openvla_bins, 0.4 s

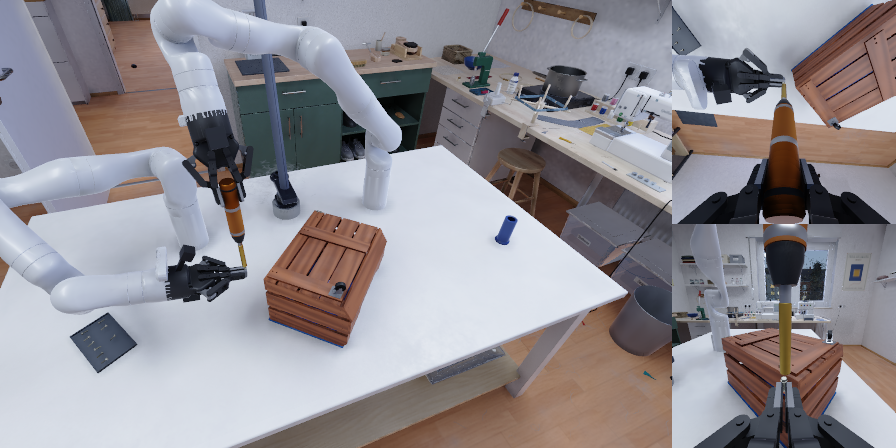R -235 116 823, 92 -10 38, 36 61 -71, 2. L -207 -62 682, 21 94 25, 88 -30 38, 31. Camera 807, 3 -77 -64

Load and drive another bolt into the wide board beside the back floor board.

128 128 128 128 128 128 5 128 130 131 128 128 128 3
